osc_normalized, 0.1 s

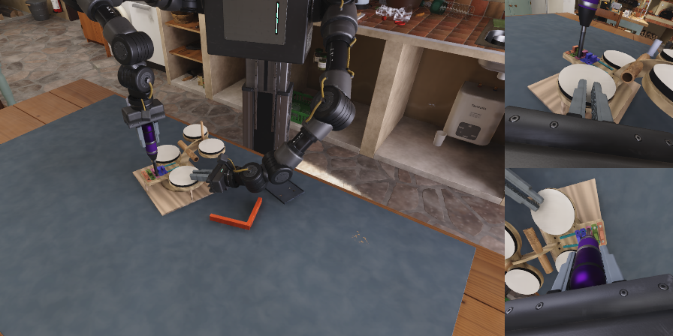R 513 -231 212, 0 0 -100, 77 -63 0, 35. L 497 -97 90, -8 -97 -22, -100 8 0, 10. Camera 1305 314 823, -76 -20 -62, -26 96 0

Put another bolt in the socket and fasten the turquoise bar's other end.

[0.000, 0.000, 0.025, 0.000, 0.000, 0.000, 0.55, 0.000, 0.000, 0.000, 0.000, 0.000, 0.000, 0.82]
